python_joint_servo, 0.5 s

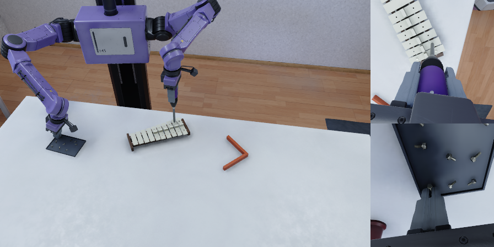R joints 108 31 54 88 69 100 -53, 530 -237 19, -10 -33 -94, 95 -31 0, 2. L joints 151 50 33 104 -28 -95 -45, 479 299 193, -1 -2 -100, -96 26 0, 37. Torso joints 631. Base. Camera 1466 341 1040, -70 1 -72, 2 100 -1
right.servo_j([1.880, 0.546, 0.937, 1.527, 1.199, 1.749, -0.926])
right.gripper.move(0.002)
left.servo_j([2.637, 0.875, 0.569, 1.823, -0.483, -1.659, -0.778])
left.gripper.move(0.037)
torso.move(0.631)
base.move(0.000, 0.000, 0.000)

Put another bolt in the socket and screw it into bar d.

right.servo_j([1.904, 0.555, 0.953, 1.544, 1.217, 1.760, -0.942])
right.gripper.move(0.000)
left.servo_j([2.640, 0.878, 0.568, 1.828, -0.484, -1.659, -0.776])
left.gripper.move(0.029)
